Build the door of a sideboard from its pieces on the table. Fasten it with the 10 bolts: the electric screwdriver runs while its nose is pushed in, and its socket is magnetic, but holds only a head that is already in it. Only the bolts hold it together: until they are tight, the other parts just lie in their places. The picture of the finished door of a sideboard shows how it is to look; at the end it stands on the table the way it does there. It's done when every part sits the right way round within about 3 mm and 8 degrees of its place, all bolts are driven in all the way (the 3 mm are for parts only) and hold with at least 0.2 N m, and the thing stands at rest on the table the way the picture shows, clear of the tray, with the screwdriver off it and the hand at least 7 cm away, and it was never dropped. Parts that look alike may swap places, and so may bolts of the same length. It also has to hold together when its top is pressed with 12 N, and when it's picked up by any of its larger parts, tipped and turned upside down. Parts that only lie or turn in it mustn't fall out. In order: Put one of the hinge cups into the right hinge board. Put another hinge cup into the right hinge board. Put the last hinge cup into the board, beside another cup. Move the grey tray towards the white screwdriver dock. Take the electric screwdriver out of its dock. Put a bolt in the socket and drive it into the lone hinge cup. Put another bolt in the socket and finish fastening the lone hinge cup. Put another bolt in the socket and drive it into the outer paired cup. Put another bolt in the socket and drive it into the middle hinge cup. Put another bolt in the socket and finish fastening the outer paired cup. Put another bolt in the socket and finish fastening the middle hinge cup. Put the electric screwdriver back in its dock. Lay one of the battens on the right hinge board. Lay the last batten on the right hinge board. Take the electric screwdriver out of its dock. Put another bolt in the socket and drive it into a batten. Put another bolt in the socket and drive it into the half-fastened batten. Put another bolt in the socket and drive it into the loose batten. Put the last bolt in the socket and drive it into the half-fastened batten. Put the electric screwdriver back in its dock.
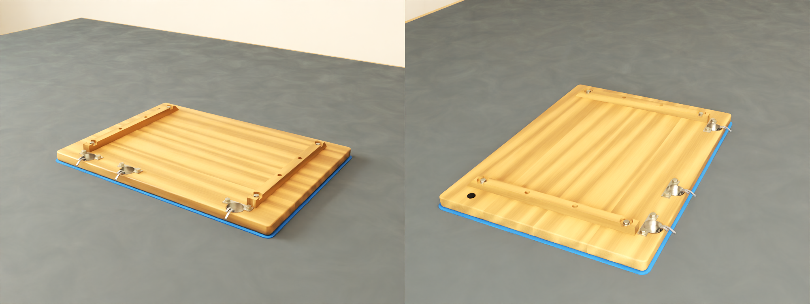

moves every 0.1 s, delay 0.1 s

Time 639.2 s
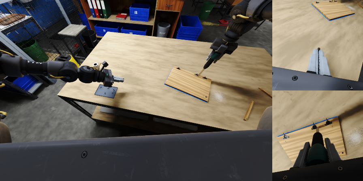C557 R626601376500600500581500441035e616521316 L478619349581553525530500405002e374548308

hold
R502506500
R501506501
R501506501
hold
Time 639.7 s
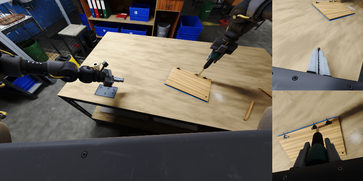C557 R626601376500600500581500441035e616521316 L478619349581553525530500405002e374548309

R501507501
hold
hold
hold
R502508501
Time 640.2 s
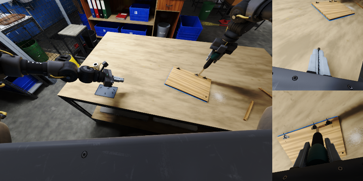C557 R626601376500600500581500441035e616521316 L478619349581553525530500405002e374548309

hold
hold
hold
hold
hold
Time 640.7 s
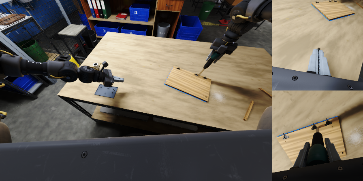C557 R626602377500600500581500441035e616521316 L478619349581553525530500405002e374548309

hold
hold
hold
hold
hold
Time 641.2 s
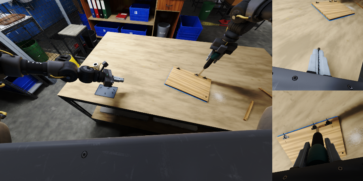C557 R626602377500600500581500441035e616521316 L478619349581553525530500405002e374548309

hold
hold
hold
hold
hold
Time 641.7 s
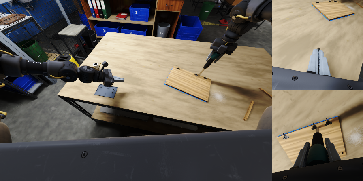C557 R626602376500600500581500441035e616521316 L478619349581553525530500405002e374548309

hold
hold
hold
hold
hold
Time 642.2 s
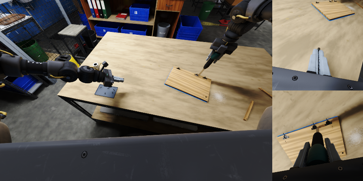C557 R626602377500600500581500441035e616521316 L478619349581553525530500405002e374548309

hold
hold
hold
hold
hold
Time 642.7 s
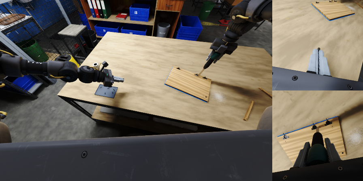C557 R626602377501600500581500441035e616521316 L478619349581553525530500405002e374548309

hold
hold
hold
hold
hold
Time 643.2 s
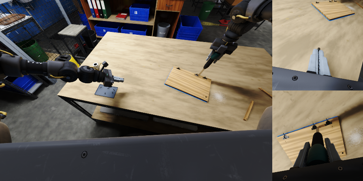C557 R626602377501600500581500441035e616521316 L478619349581553525530500405002e374548309

hold
hold
hold
hold
hold
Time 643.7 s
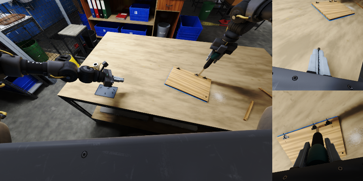C557 R626602377501600500581500441035e616521316 L478619349581553525530500405002e374548309

hold
hold
hold
hold
hold
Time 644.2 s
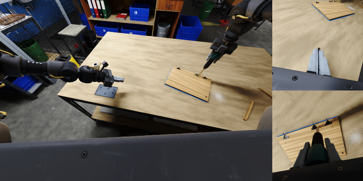C557 R626602377501600500581500441035e616521316 L478619349581553525530500405002e374548309

hold
hold
hold
hold
hold
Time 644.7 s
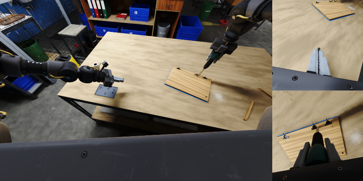C557 R626602377501600500581500441035e616521316 L478619349581553525530500405002e374548309

R501504500
R501502500
R501499500
R501496500
R500492500
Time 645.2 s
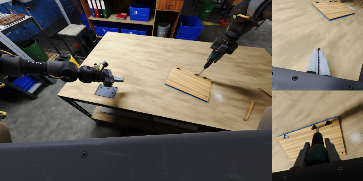C557 R626601376500600500581500441035e616520315 L478619349581553525530500405002e374548308

R500489500
R500486500
R499484499
R499482499
R500482500500501500500
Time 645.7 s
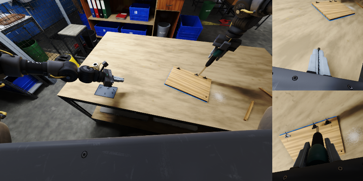C557 R626595376500600500581500441035e614517315 L477619349581553525530500405002e374547308

R500488500
R500497499
R500505499
R500508499 L500500500
R500506500
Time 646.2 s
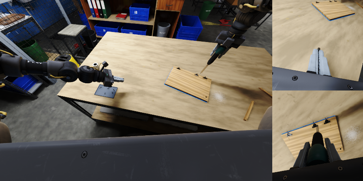C557 R626593376500600500581500441035e614517315 L477619349581553525530500405002e374548308

R500503500
R499500500
hold
hold
hold
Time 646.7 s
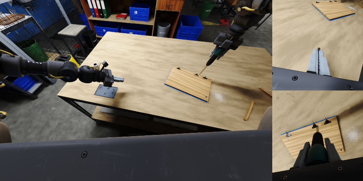C557 R626594376500600500581500441035e614517315 L477619349581553525530499405002e374548308

hold
hold
hold
hold
hold
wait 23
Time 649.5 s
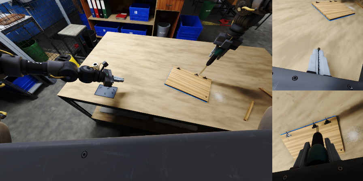C557 R626595376500600500581500441035e614517315 L477619349581553525530499405002e374548308

hold
hold
hold
hold
hold
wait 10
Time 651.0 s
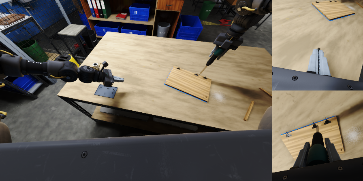C557 R626595376500600500581500441035e614517315 L477619349581553525530499405002e374548308

hold
hold
hold
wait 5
R500500500
R500503500
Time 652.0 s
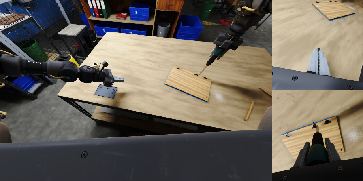C557 R626595376500600500581500441035e614517315 L477619349581553525530499405002e374548308

R500506500
R500507500
R499507500
R499505500
R499503499
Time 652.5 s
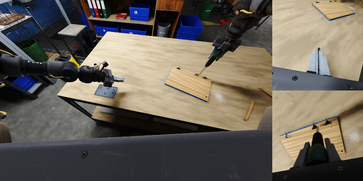C557 R626598376500600500581500441035e615519315 L477619349581553525530499405002e374548308

R500502499
hold
R501502500499500501500
hold
hold
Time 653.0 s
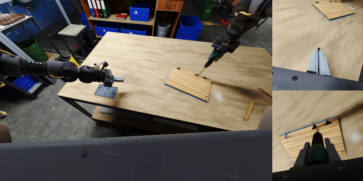C557 R626599376500600500581500441035e615520316 L478619349581553525530500405002e374548308

R499501499
hold
hold
hold
hold
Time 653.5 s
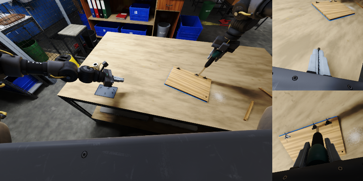C557 R626599376500600500581500441035e615520316 L478619349581553525530500405002e374548308

hold
hold
hold
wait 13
R500500499
R500499499
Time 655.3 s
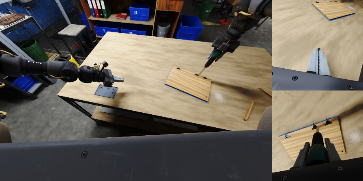C557 R626599376500600500581500441035e615520316 L478619349581553525530500405002e374548308

R500498499
hold
R500496499
R500497499
R500499500
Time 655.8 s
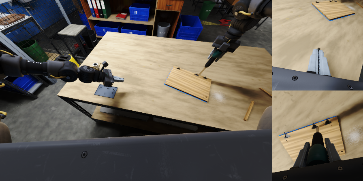C557 R626598376499600499581500441035e615520316 L477619349581553525530499405002e374548308

R499501500
R499502500
R500502499
hold
hold
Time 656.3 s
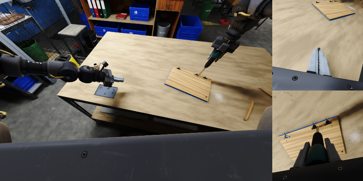C557 R626599376499600499581500441035e615520316 L477619349581553525530499405002e374548308

hold
hold
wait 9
R500500500
R500501500
R500503500
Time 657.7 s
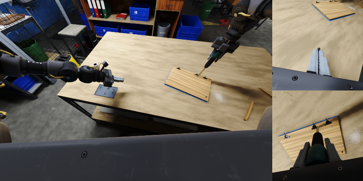C557 R626600376499600499581500441035e615521316 L477619349581553525530499405002e374548308

R500503500
R500503500
R500504499
R500506499
R500506500
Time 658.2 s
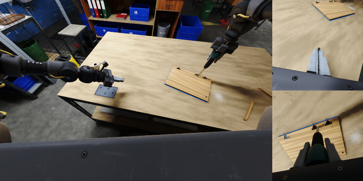C557 R627601376500600500581500441035e616521316 L478619349581553525530500405002e374548308

hold
hold
hold
hold
hold
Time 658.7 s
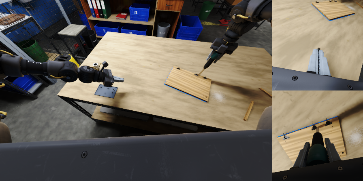C557 R627601377500600500581500441035e615522316 L478619349581553525530500405002e374548308

hold
hold
hold
hold
R500504499
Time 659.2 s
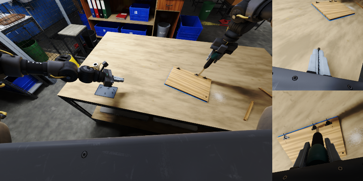C557 R627602377500600500581500441035e615522316 L478619349581553525530500405002e374548308

hold
hold
R501504500
hold
hold
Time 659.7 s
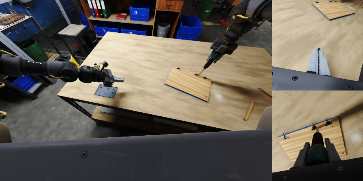C557 R627602377500600500581500441035e615522316 L478619349581553525530500405002e374548308

R500504499
hold
hold
hold
R500505500
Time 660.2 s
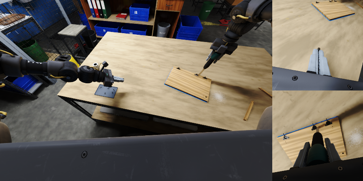C557 R626602376500600500581500441035e616522316 L478619349581553525530500405002e374548308

hold
hold
hold
hold
hold
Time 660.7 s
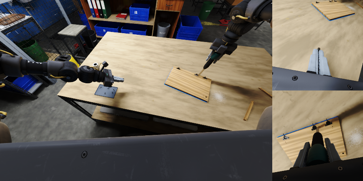C557 R626602377500600500581500441035e616522316 L478619349581553525530500405002e374548308

R500505499
hold
hold
hold
hold
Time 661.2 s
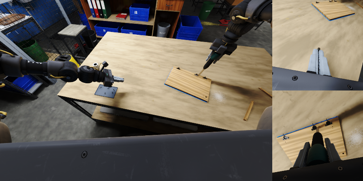C557 R626603377500600500581500441035e616522316 L478619349581553525530500405002e374548308

hold
hold
hold
hold
hold
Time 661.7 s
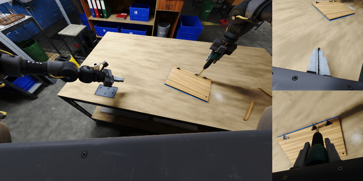C557 R626603376500600500581500441035e616522316 L478619349581553525530500405002e374548308

hold
hold
hold
hold
hold
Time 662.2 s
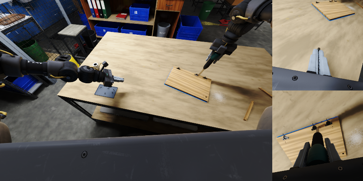C557 R626603376500600500581500441035e616522316 L478619349581553525530500405002e374548308

hold
hold
hold
hold
hold
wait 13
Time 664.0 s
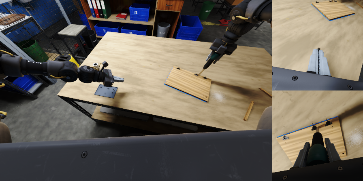C557 R626603376500600500581500441035e616522316 L478619349581553525530500405002e374548308

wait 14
R500503500
R500501500
R500498499
R500495499
R500493499
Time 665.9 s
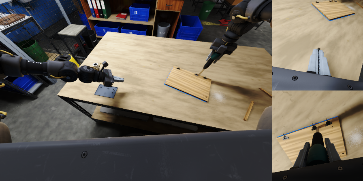C557 R626602376500600500581500441035e615522316 L478619349581553525530500405002e374548308

R500490499
R496487499
R490487498500499500500
R481487497500497501500
R471486495499495503500
